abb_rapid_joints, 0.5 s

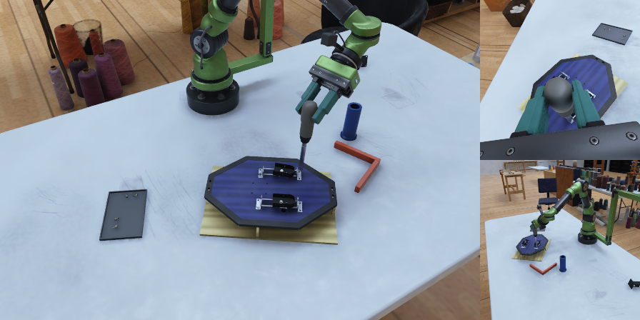R joints -32 27 -10 91 -80 93 -93, 457 17 234, 22 -79 -57, -96 -28 1, 34. Camera 1015 -469 768, -64 36 -68, 49 87 -1
MoveAbsJ [-32.1,27.0,-9.7,91.4,-79.7,93.4,-93.0], vmax, fine, tool0;
g_MoveTo 34.4;

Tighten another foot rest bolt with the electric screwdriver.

MoveAbsJ [-32.0,27.3,-9.4,92.8,-79.6,92.3,-91.1], vmax, fine, tool0;
g_MoveTo 24.5;
